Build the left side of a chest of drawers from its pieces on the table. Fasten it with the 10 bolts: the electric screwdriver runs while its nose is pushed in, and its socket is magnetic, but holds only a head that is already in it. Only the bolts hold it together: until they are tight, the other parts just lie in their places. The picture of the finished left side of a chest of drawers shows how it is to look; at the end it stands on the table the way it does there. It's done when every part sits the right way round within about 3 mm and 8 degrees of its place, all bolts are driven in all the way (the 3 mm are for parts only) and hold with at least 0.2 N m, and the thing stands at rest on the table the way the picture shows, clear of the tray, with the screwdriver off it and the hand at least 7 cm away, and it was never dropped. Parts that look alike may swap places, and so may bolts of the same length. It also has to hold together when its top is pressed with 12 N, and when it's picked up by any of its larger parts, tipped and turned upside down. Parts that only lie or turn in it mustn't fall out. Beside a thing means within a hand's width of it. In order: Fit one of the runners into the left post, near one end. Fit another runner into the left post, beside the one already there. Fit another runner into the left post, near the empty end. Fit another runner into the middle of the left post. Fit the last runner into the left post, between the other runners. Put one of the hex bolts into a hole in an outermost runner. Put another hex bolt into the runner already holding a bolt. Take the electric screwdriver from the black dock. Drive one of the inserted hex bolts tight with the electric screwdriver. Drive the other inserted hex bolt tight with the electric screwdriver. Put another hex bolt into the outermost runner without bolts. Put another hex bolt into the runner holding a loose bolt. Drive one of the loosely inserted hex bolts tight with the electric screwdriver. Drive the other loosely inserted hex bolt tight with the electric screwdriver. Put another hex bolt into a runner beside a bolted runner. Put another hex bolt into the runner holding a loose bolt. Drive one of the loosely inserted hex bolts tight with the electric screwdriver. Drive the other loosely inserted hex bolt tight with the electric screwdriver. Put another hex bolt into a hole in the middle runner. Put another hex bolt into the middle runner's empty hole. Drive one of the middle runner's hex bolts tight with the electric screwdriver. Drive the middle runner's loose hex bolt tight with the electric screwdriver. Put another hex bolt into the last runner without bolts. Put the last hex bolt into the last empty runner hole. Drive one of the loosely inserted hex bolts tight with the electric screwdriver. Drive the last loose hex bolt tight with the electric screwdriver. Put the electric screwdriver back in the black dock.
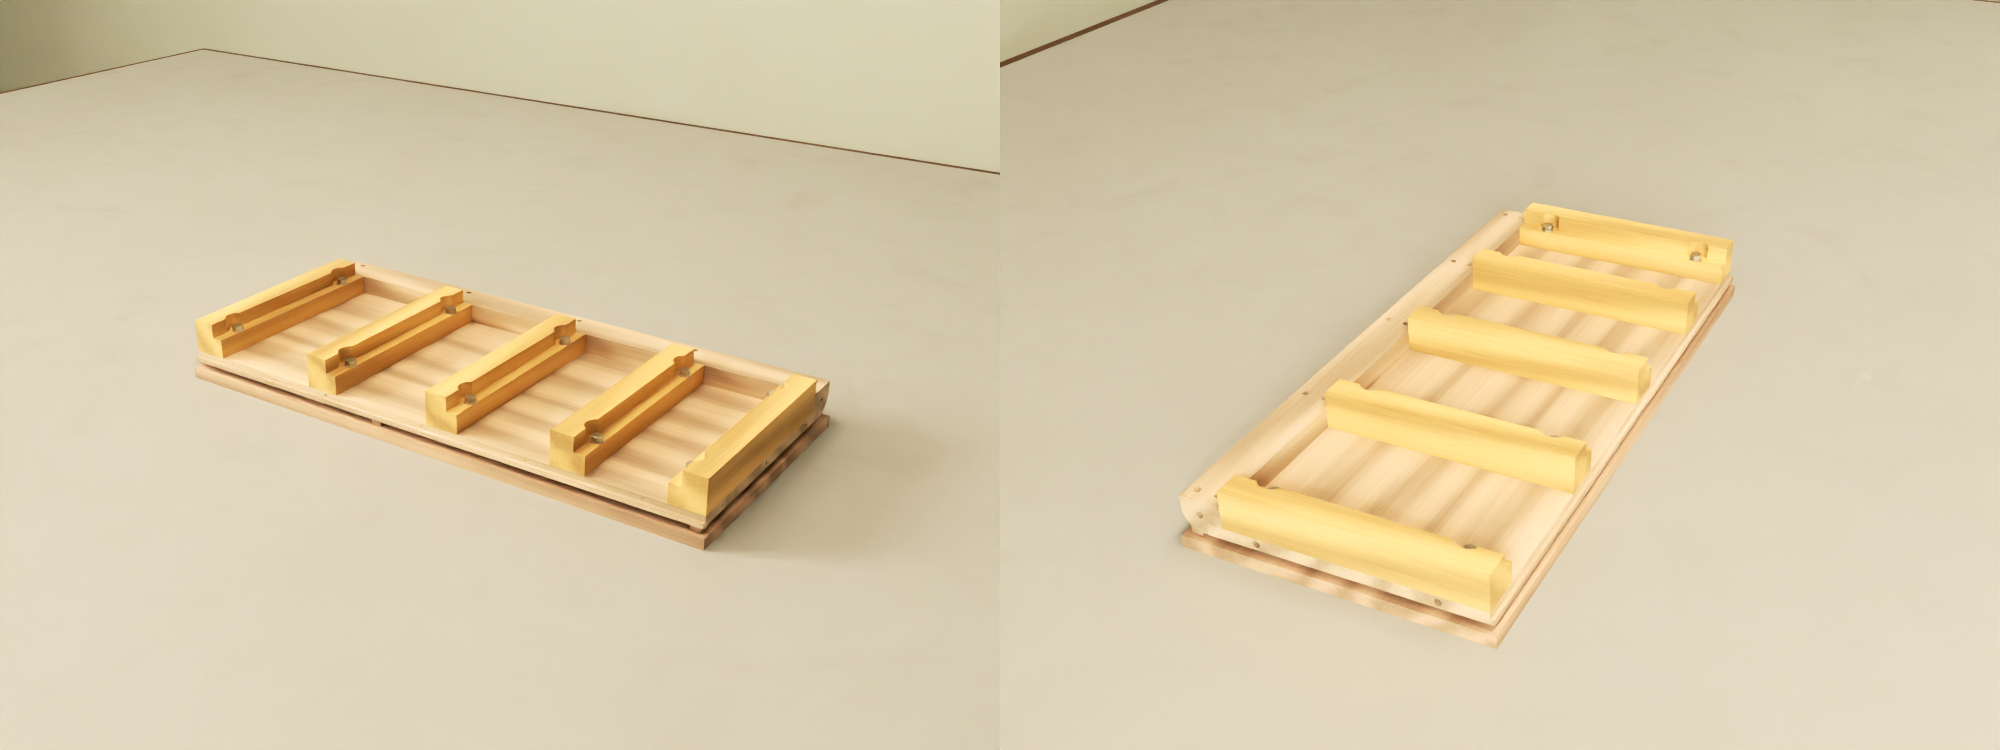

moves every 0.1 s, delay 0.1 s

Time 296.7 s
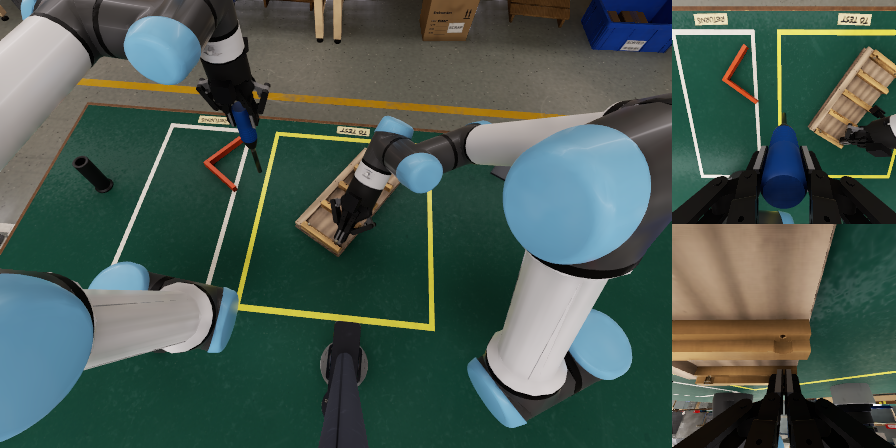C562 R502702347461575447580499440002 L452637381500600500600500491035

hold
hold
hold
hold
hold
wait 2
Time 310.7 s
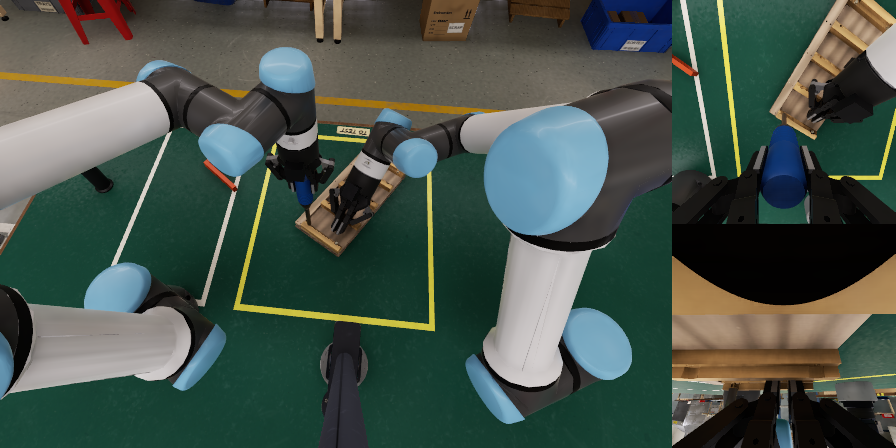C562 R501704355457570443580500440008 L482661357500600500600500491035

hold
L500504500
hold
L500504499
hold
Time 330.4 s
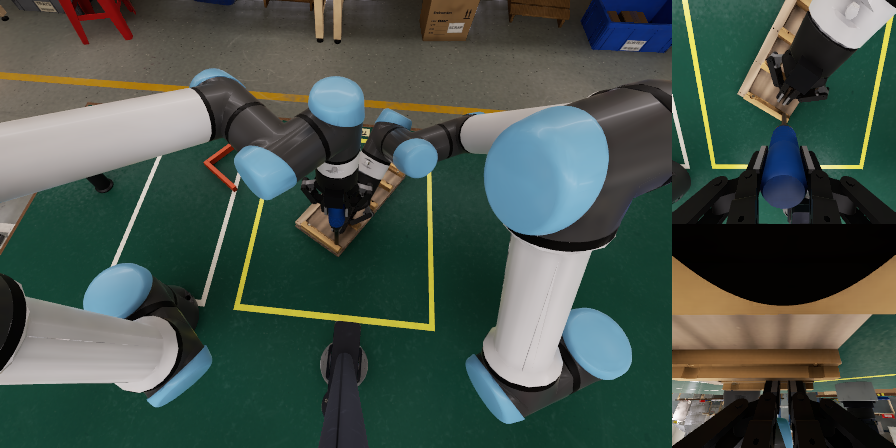C562 R501704355457570443580500440008 L500661344500600500600500491035

L499489500
L499483500
R500500499 L497480503
R500496499 L493479507
R500489500 L486480512
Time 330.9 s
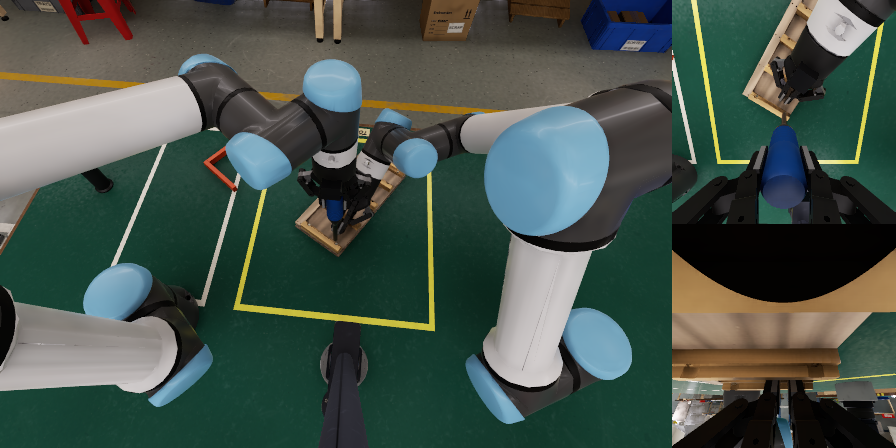C562 R501703355457570443580499440008 L498653345501600501600499491035

R502483501 L479481517
R509481504502500498500 L472484523
R516483507503501496500 L468487528
R525487512505502494500 L464488530
R534493516507502491500 L461487530
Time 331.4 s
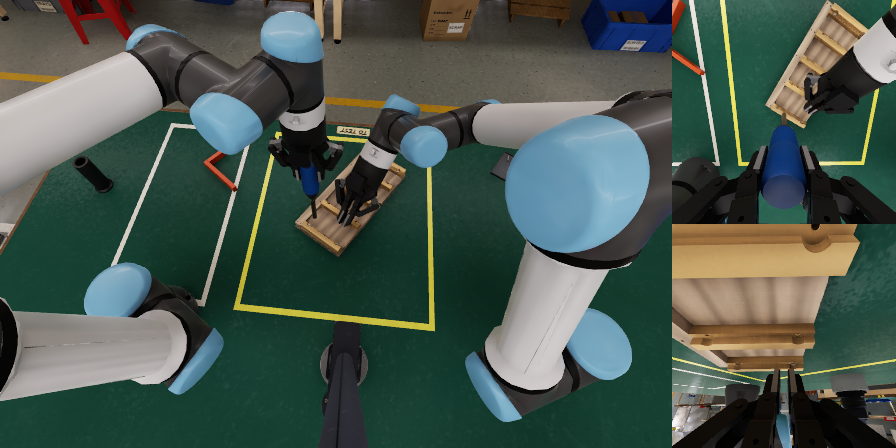C562 R508694358460575448579498438008 L482645358501600500600499491035

R542498518509502489500 L462487531
R548501520510502488500 L463488532
R550502521510503488500 L464490530
R552502523511503487500 L465491529
R552501522511503486500 L470492525
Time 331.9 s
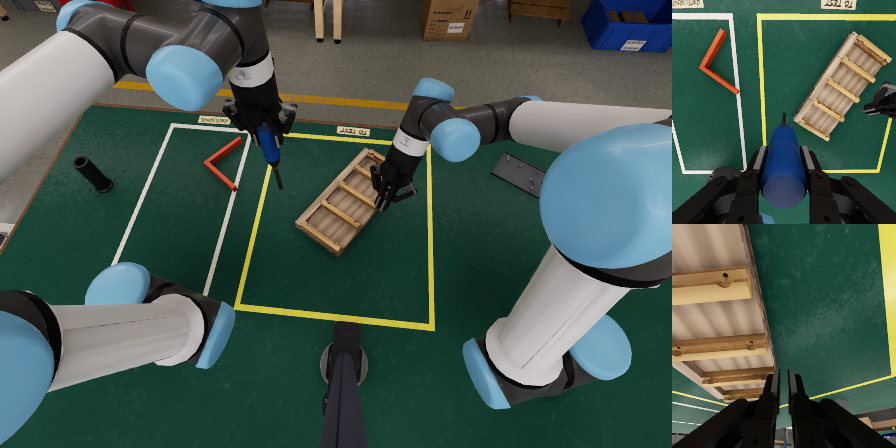C562 R533694369475590465574495433008 L461639374501600500600499491035

R552500521511503486500 L476492520
R552501522511503487500 L482494515
R551502524511503487500 L488497509
R551502523511503486500 L494498504
R549501521511503486500
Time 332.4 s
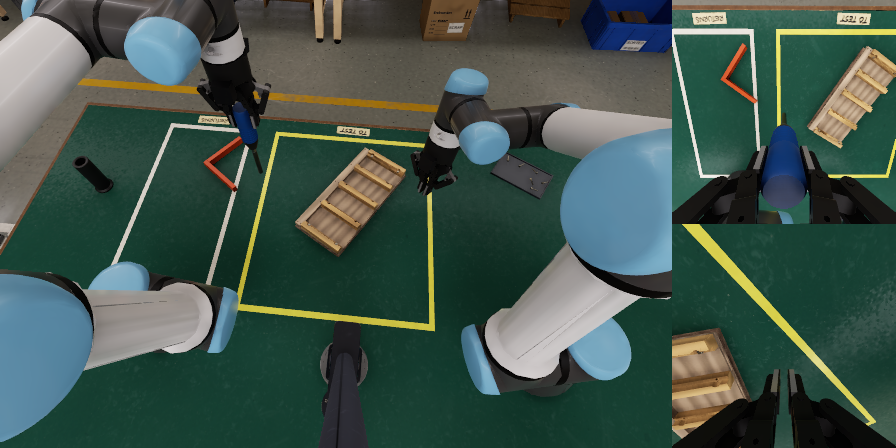C562 R561695382495599485569492428008 L452637381500600500600500491035

R548500521511503487500
R550500522512503487500
R550500522511503486500
R551500523511503486500
R551501522511503486500
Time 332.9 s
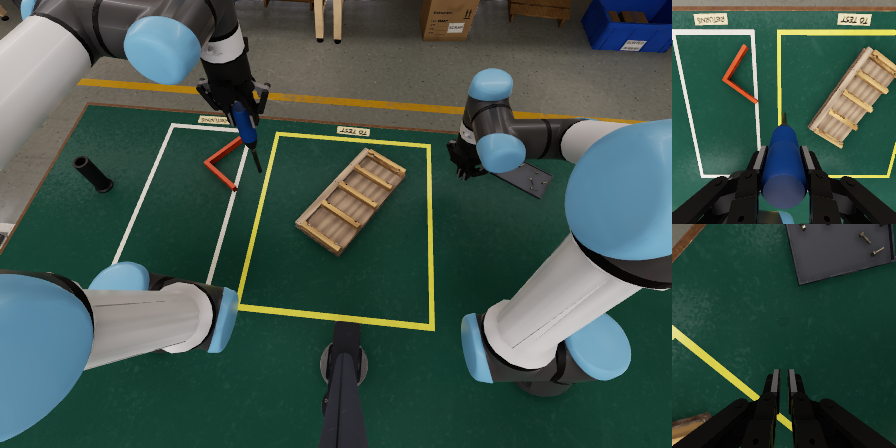C562 R588695394517598504562492422008 L452637381500600501600500491035

R551502520512503487500
R551502520512503487500
R551501520511503486500
R551500521511504486500
R551501522511504487500
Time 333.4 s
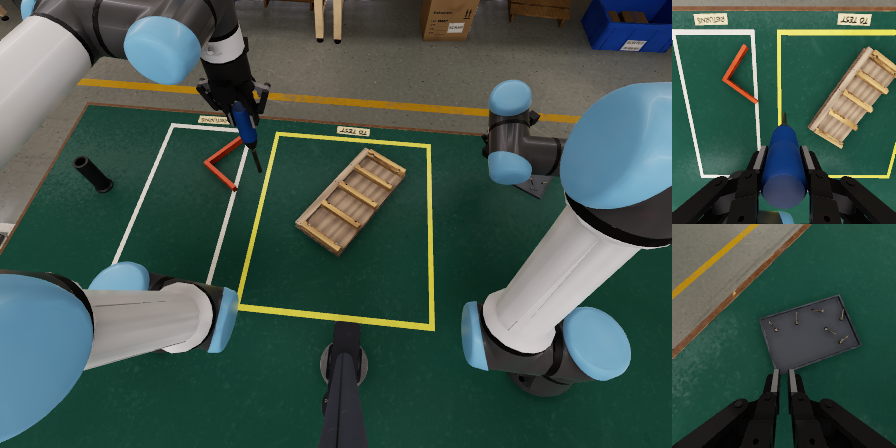C562 R616696406540589522556495417008 L452637381500600501600500491035

R548502521511503487500
R542502518510502488500
R534503514508502491500
R525505510506502493500
R514506506504501495500
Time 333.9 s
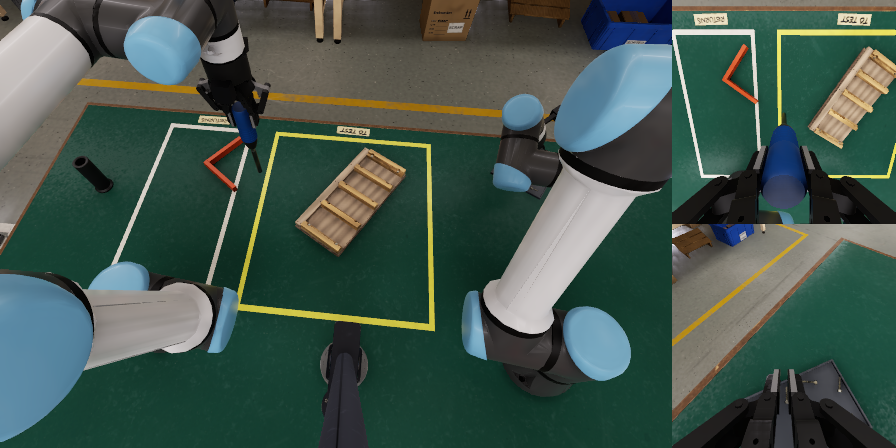C562 R637697415555577533552499414008 L452637381500600501600500491035

R506505503
R502503501
R501501501
hold
hold
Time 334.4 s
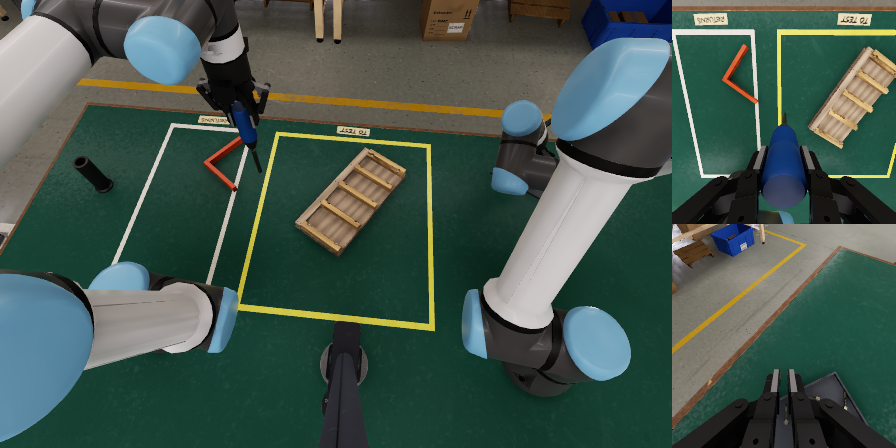C562 R638698416557575534551500414008 L452637381500600500600500491035

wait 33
R499501499
R497502497
R493504495
R490507493
R489509492
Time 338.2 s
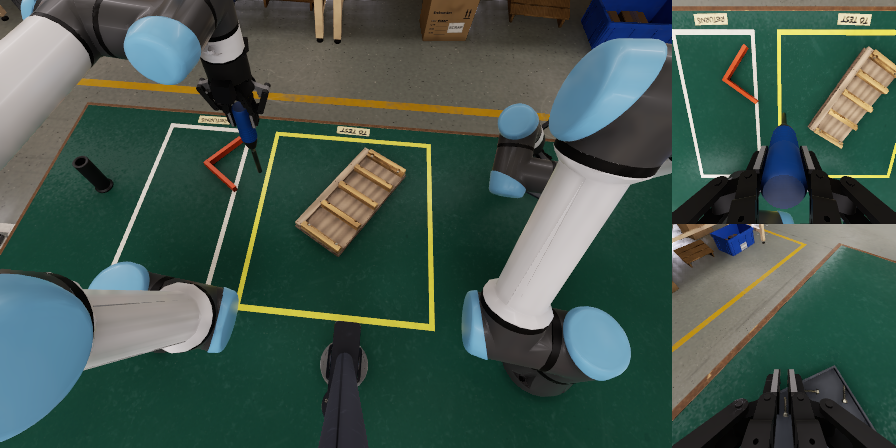C562 R636700414557575534551500414008 L452637381500600501600500491035

R489511492
R492510495
R495510497
R498508498
R500506499
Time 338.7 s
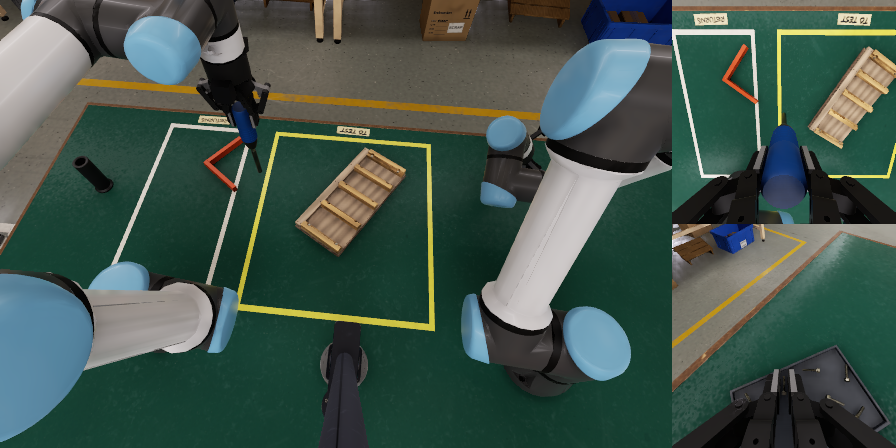C562 R632706411557575534551500414008 L452637381500600501600500491035

R500504500
R500503500
hold
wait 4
R500502500500500500495
hold
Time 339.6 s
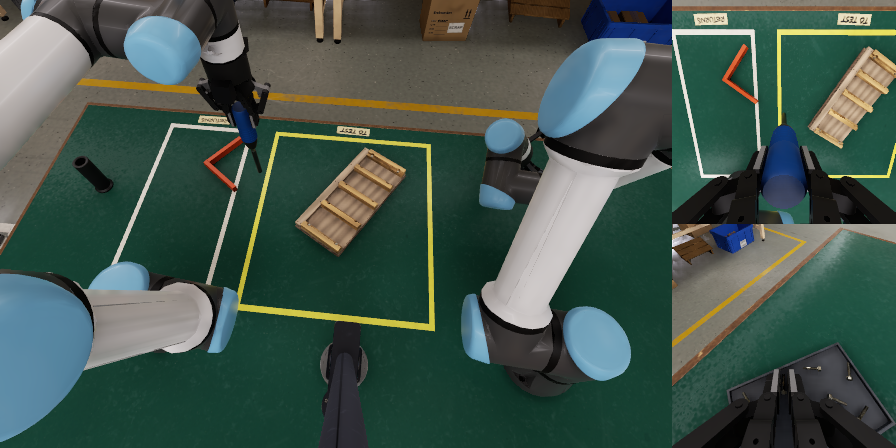C562 R632707411557575534551500414003 L452637381500600501600500491035

hold
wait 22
R501501499
R500499499
R500496499
R499491500
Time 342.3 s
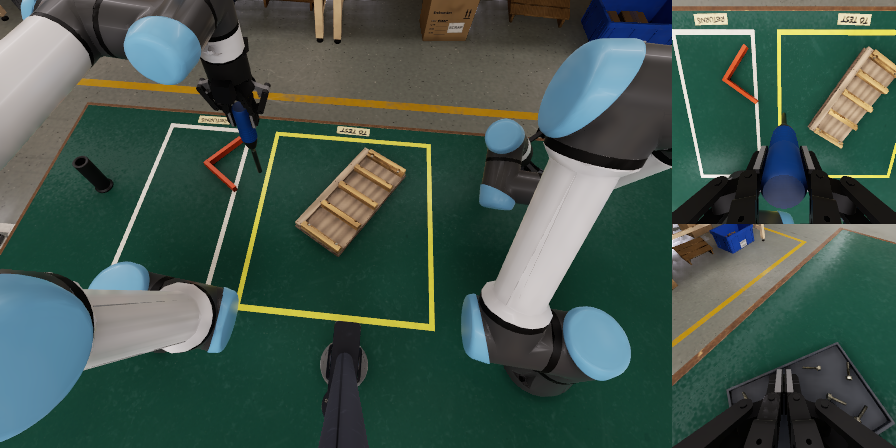C562 R632706411557575534551500414002 L452637381500600500600500491035

R497488500499500501500
R491486498498499502500
R482486496496499504500
R471489494494498507500
R462493491492497509500
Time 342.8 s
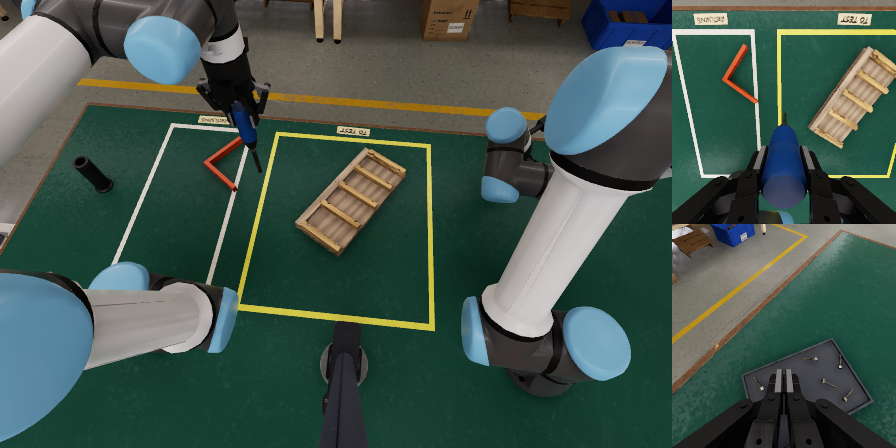C562 R624699409552580531553498415002 L452637381500600500600500491035

R454495490490497511500
R448496489489497513500
R448498488489497513500
R448499486489496514500
R448500486489496514500
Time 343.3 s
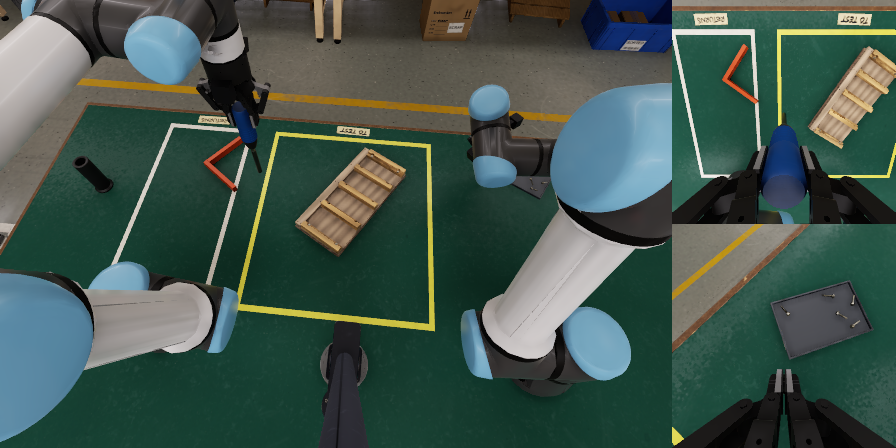C562 R597698402532593516559493420002 L452637381500600500600500491035

R446500487489497514500
R446500488488497514500
R448499489488496514500
R446498489489496514500
R446498489489497513500
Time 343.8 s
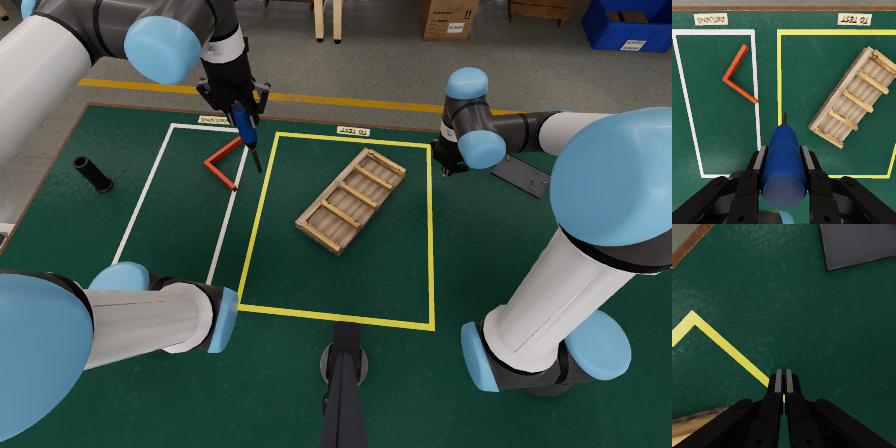C562 R567697394509600497566492425002 L452637381500600500600500491035

R447498489489497514500
R447499488489496514500
R447500489489496514500
R447500490488497514500
R448499489488497514500
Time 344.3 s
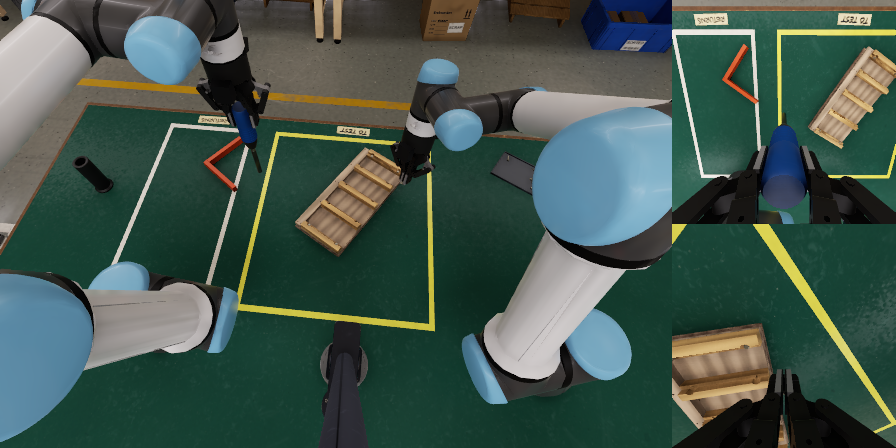C562 R539696387488596476572493431002 L452637381500600501600500491035

R447499488489497514500
R447499488489497514500
R447498489489496514500
R450499489489497513500
R455501490490498512500
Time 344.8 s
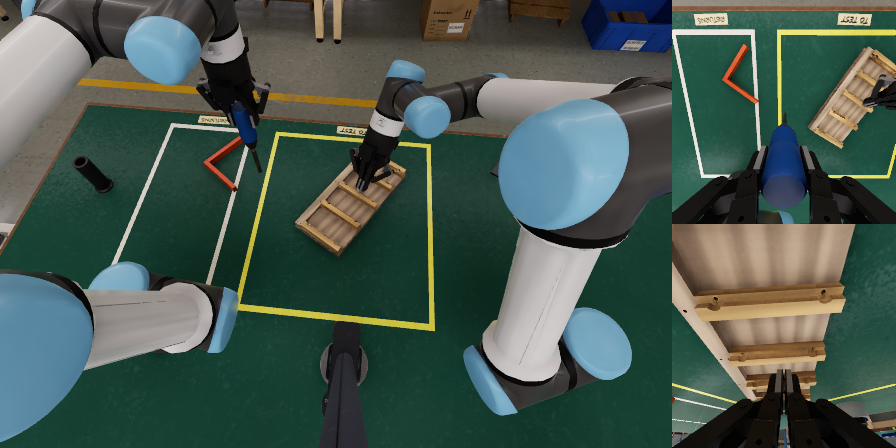C562 R510695379469584456578496437002 L452637381500600501600500491035

R463504493492498510500
R473508495494498508500
R483510497496499506500
R492510499
R497508500
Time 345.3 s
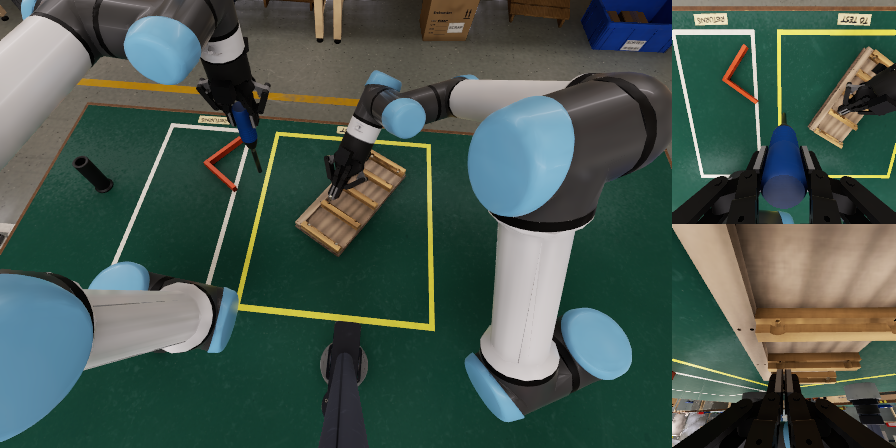C562 R497699376461575447580499440002 L452637381500600501600500491035

R499506501500500501500
R500504501
hold
hold
hold
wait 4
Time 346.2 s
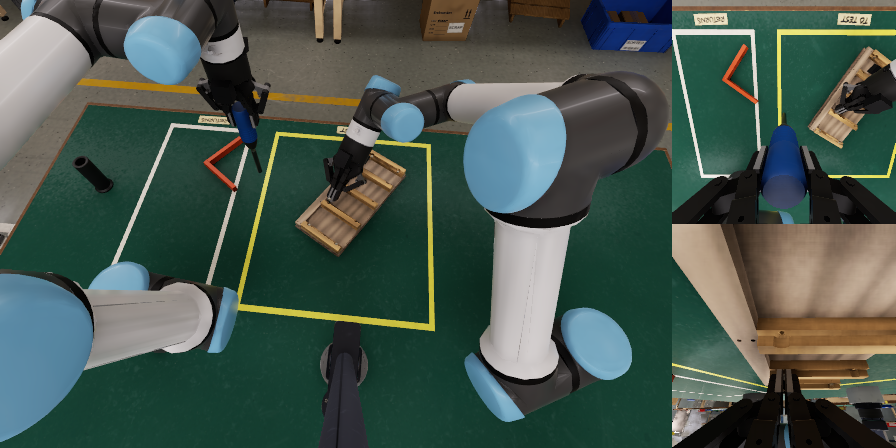C562 R497700376460575447580500440002 L452637381500600500600500491035

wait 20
R499502500
R499504501
R499505501
R499504500
R499504500
R500504500
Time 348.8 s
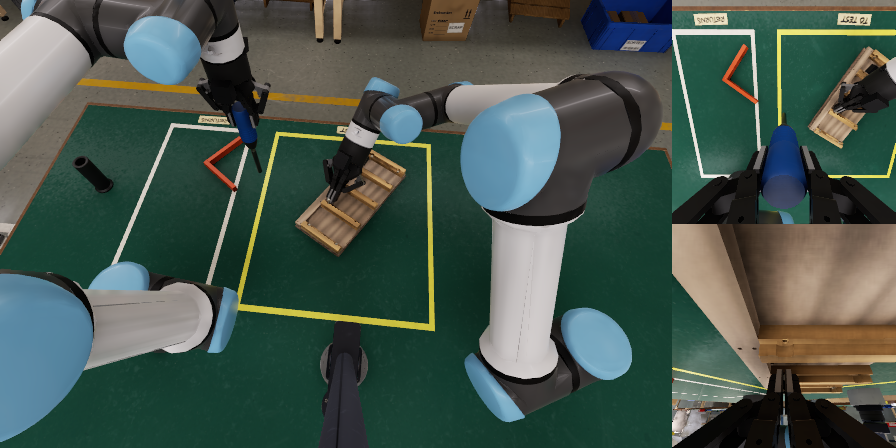C562 R496702377460575446580499440002 L452637381500600501600500491035

hold
hold
hold
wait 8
R500500500500500500514
R500500500500500500503
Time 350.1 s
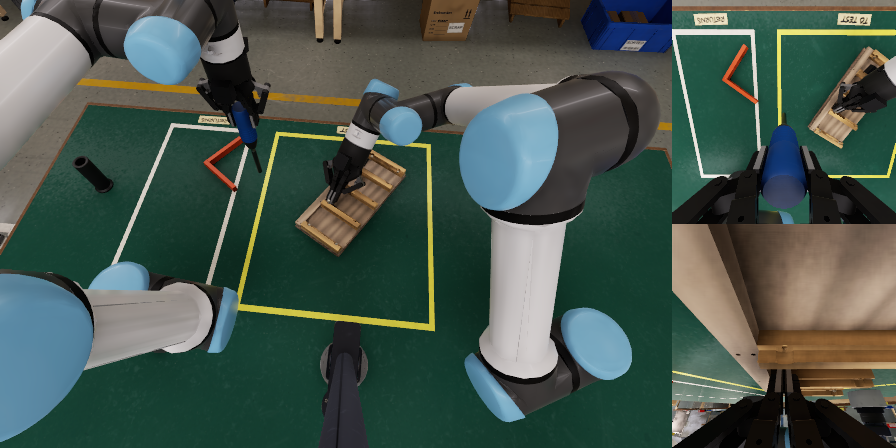C562 R497703376461575446580499440018 L452637381500600500600500491035

hold
hold
hold
hold
R499500500
hold
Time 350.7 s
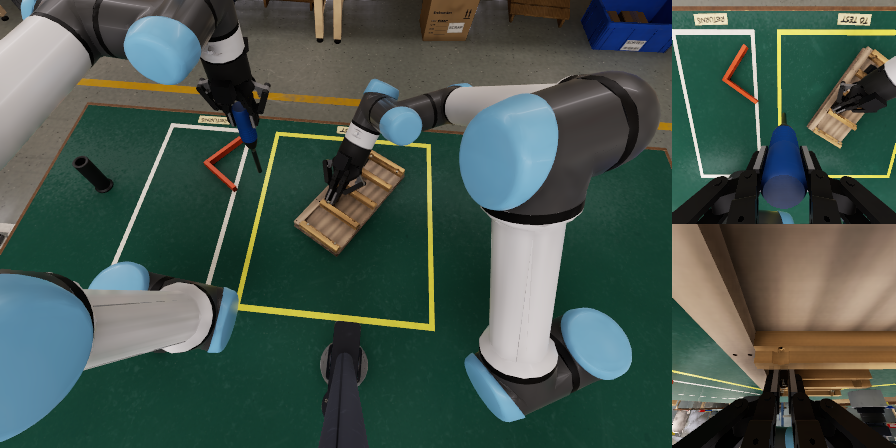C562 R496703377460575447580500440008 L452637381500600501600500491035

R501499501
R502497503
R503494504
R503490503
R503484503
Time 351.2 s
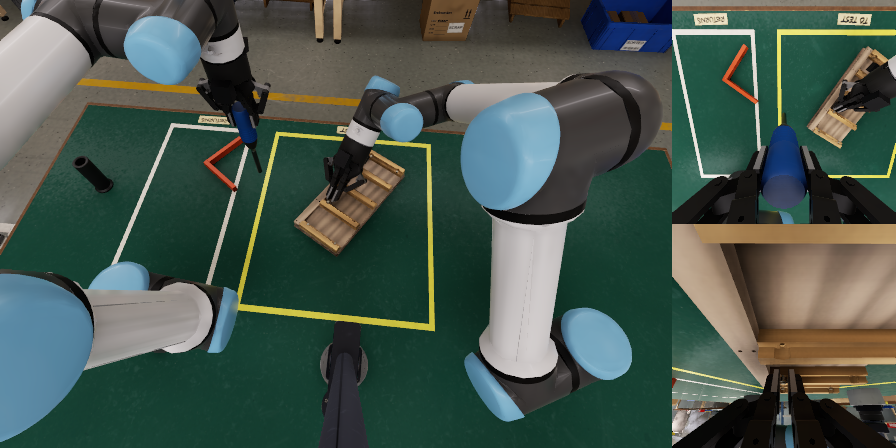C562 R497701378460575447580500440008 L452637381500600500600500491035

R505481504501500499500
R509481505502499498500
R517484508505499498500
R528488510508498496500
R538494513510497494500
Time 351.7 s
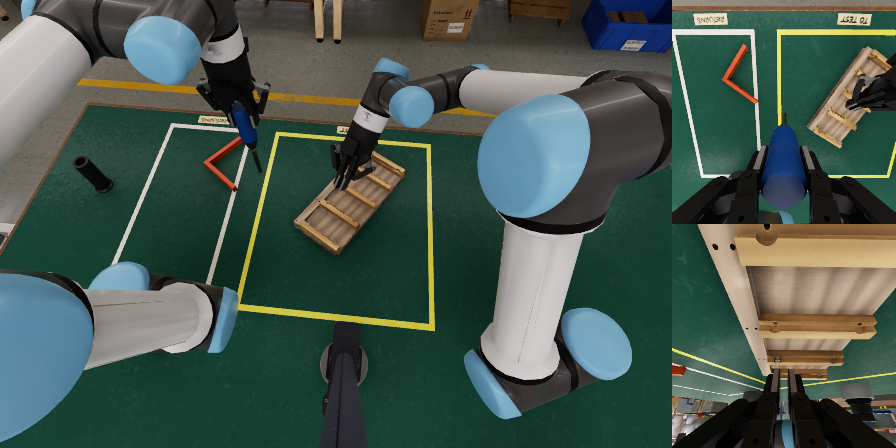C562 R505692382464580452581501441008 L452637381500600500600500491035

R545499515513497493500
R549502516514497492500
R550502517515497491500
R552502518516497491500
R553501519516496491500
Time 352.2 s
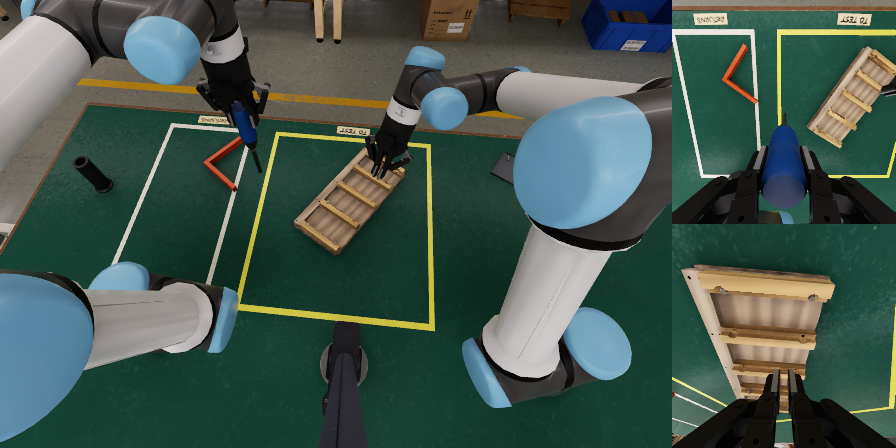C562 R532692391477594473584505447008 L452637381500600500600500491035

R554502519516496491500
R552503517515497491500
R552504517515497491500
R553503517516496491500
R554502517516497491500
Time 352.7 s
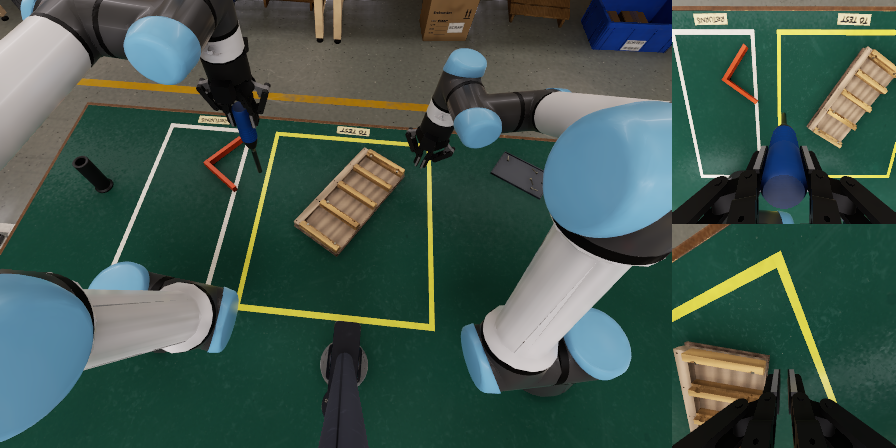C562 R561693401492600500589507454008 L452637381500600500600500491035

R553501518516497490506
R551502517516497491500
R551502517516497491500
R552502518516497491500
R553502519516497491500
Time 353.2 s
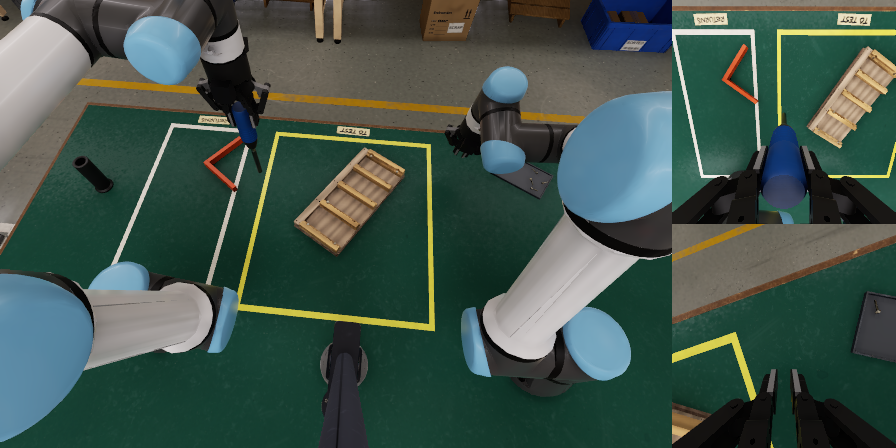C562 R589694412506595529592506462014 L452637381500600501600500491035

R553502519516497491500
R552502518516497491500
R549503516515497491500
R547504515514497492500
R539505513512497493500
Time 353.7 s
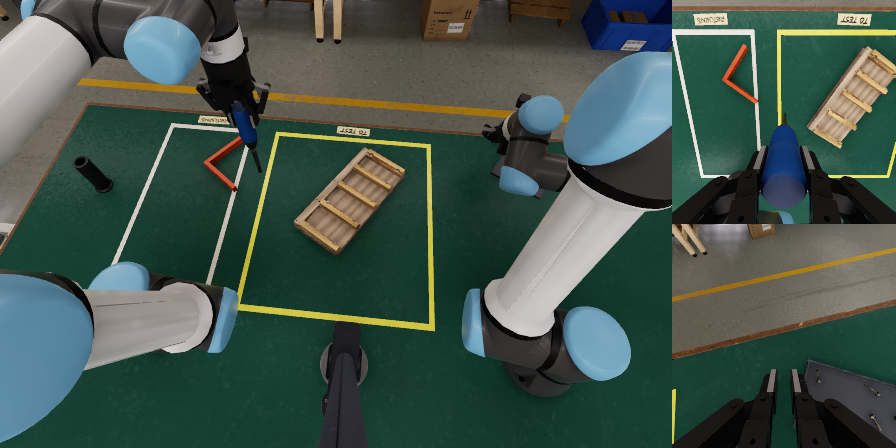C562 R616695422516582555595502469014 L452637381500600501600500491035

R530507510510498494500
R520508506507499496500
R509507503
R503504502502500499500
hold
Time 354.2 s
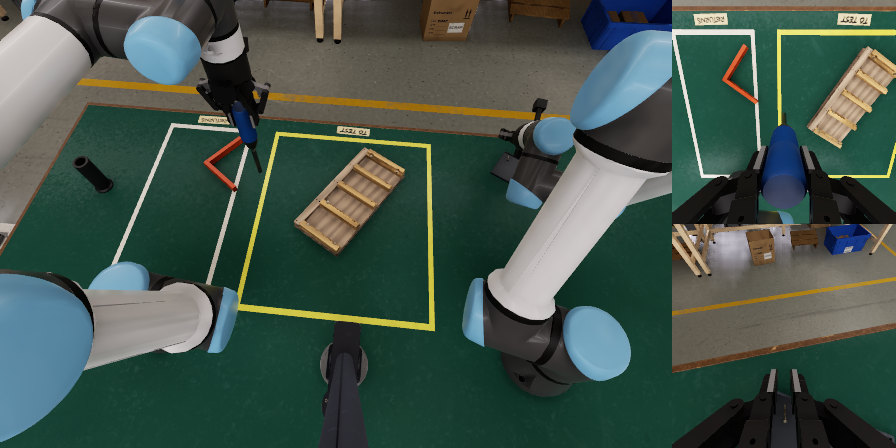C562 R626698425519575563596500471014 L452637381500600501600500491035

R500501500
hold
hold
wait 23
R500500499
R499502497
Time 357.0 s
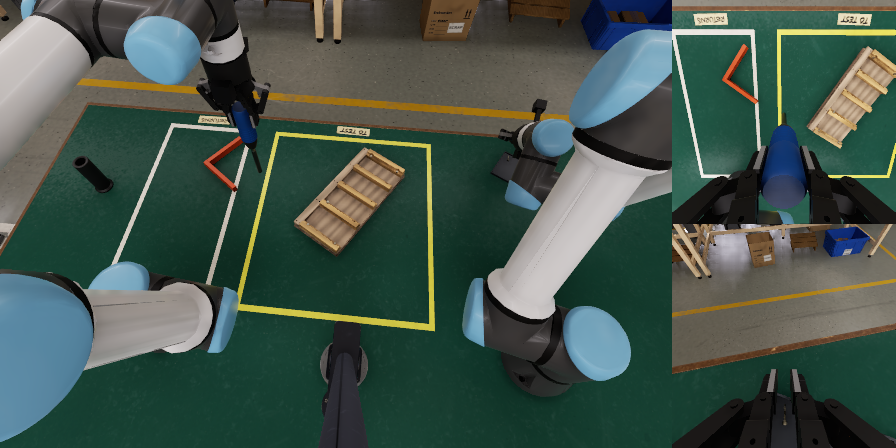C562 R626699425519575564596500471014 L452637381500600500600500491035

R499504493
R498508488
R497510484
R497511485
R497510489
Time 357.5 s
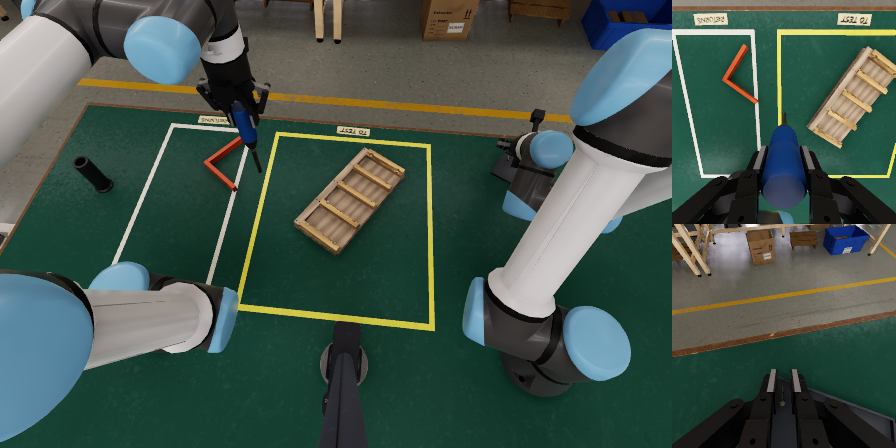C562 R624703418519575564596500471014 L452637381500600501600500491035

R499508494
R500505498
hold
hold
hold
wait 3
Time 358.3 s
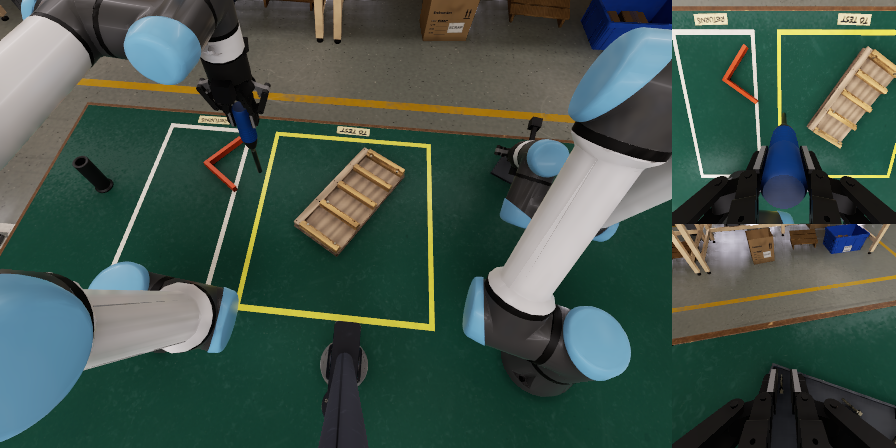C562 R624705417519575564596500471014 L452637381500600500600500491035

R500501500
R500503500
R500504500
R500504500
R500503500
hold
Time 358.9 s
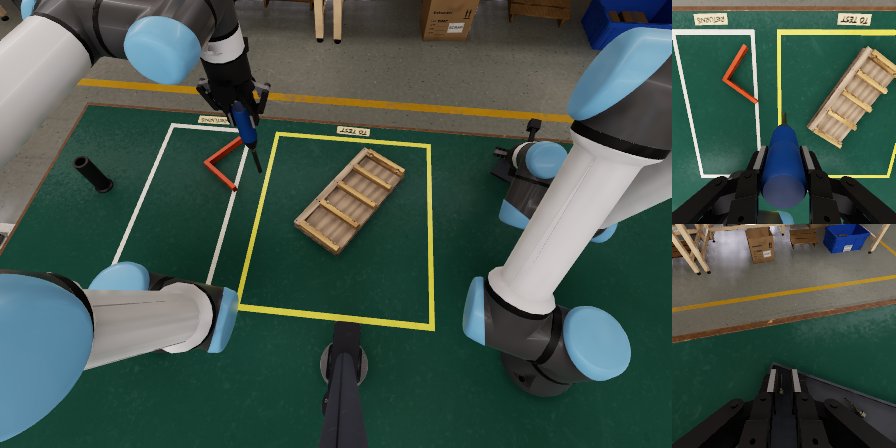C562 R624707417519575564596500471014 L452637381500600501600500491035

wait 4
R500502500500500500493
R500502500500500500493
R500502500499500500490
hold
hold
